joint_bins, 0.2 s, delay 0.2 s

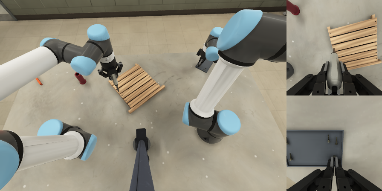R joints -21 17 122 140 90 -72, 556 -471 28, 0 0 -100, -77 63 0, 2. L joints 24 -13 121 109 90 46, 354 142 213, 0 -1 -100, 38 -93 1, 27. Camera -97 -3 844, 45 -2 -89, -5 -100 0

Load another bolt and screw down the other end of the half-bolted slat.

128 120 126 118 128 128 1 128 128 128 128 128 128 50
